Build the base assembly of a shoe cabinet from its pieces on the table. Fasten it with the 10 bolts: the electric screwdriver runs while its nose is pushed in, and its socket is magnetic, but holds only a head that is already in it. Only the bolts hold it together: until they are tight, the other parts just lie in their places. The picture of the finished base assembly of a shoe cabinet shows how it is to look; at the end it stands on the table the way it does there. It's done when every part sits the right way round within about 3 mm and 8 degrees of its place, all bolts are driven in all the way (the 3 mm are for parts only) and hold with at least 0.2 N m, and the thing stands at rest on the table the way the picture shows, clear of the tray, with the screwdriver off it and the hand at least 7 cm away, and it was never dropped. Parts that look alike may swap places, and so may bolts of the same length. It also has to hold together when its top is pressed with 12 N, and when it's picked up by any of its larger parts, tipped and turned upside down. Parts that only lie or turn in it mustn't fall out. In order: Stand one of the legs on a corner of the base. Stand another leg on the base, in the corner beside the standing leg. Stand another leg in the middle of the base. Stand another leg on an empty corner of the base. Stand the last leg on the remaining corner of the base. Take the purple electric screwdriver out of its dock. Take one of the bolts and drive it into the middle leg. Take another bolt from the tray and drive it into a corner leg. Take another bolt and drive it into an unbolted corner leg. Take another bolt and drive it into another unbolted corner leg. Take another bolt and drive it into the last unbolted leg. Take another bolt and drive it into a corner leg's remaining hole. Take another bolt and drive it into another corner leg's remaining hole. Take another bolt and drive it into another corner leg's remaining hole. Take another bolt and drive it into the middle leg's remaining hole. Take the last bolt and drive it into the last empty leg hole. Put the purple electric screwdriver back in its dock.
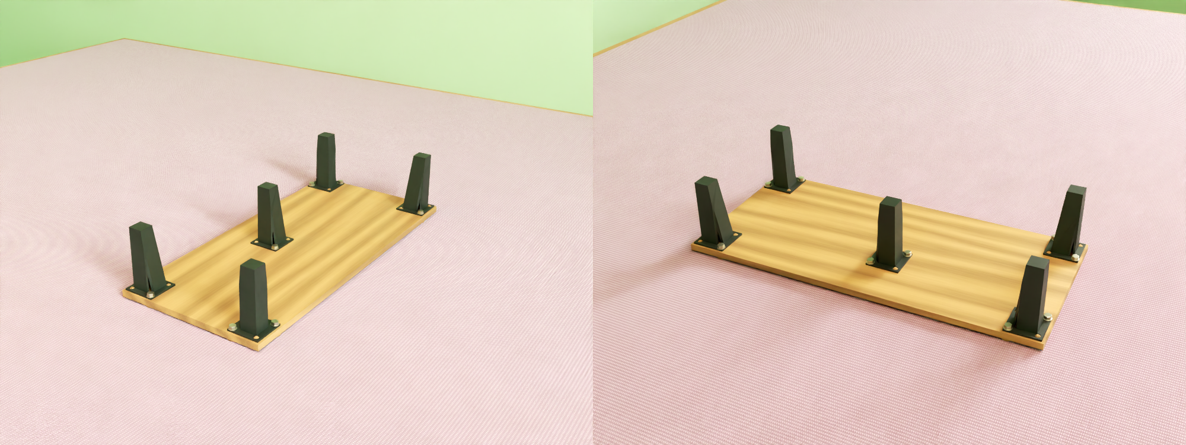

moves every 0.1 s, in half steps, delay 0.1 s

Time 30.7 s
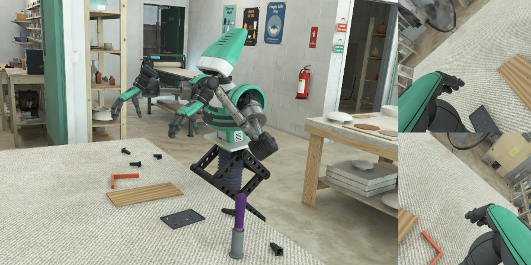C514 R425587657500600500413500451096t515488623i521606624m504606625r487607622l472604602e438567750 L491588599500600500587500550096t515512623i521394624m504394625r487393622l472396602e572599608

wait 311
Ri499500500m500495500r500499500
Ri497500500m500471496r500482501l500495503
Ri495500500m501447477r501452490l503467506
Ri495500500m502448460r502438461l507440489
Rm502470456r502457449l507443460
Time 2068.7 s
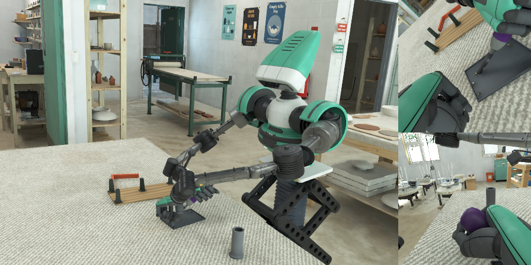C514 R526647583576565502527471408000t535563603i519535571m506536568r491533563l478532560e514618678 L486658546501600499561499421000t521456581i517452624m506457574r490460566l478461560e578589529

R496492498
R494496500500500500500
R492498500
R494498498
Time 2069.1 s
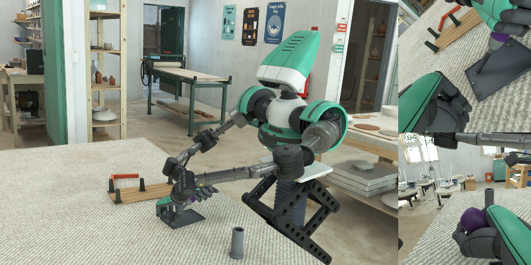C514 R525647583576565502527471408000t535563603i519535571m506536568r491533563l478532560e514617678 L486658546501600499561499421000t521456581i517452624m506457574r490460566l478461560e578589529

R494498498m501509489
R496500498
R496500498
R496502498i502510484
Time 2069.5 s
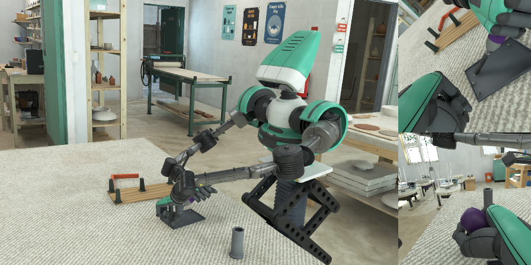C514 R523647582576564502527471408000t535563603i519535571m505536568r491533563l478532560e514617677 L486658546501600499561499421000t521456581i517452624m506457574r490460566l478461560e578589529

R496504498
R496504498
R492502504500496502500
R488500508500492500500
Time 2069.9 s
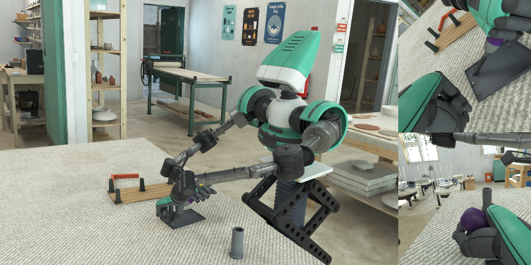C514 R522648582576565502527471408000t535563603i520535571m505536568r491533563l478532560e514617676 L486658546501600499561499421000t521456581i517452624m506456574r490460566l478461560e578589529

R492498508
R498498504500496500500
hold
R500498500
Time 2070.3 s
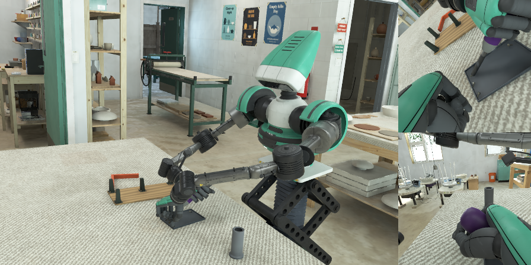C514 R521648583575566505531471410000t535563603i520535571m505536568r491533563l478532560e514616675 L486658546501600499561499421000t521456581i517452624m506457574r490460566l478461560e578589529

hold
hold
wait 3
Rr500512492
hold
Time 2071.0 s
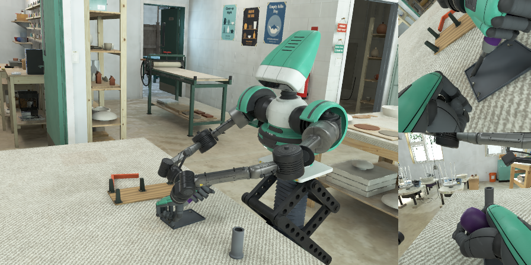C514 R521648583575565505531471410000t535563603i520535571m505536568r491533563l478532560e514616675 L486658546501600499561499421000t521456581i517452624m506456574r490460566l478461560e578589529

hold
hold
Rr499511492
Rr498511492
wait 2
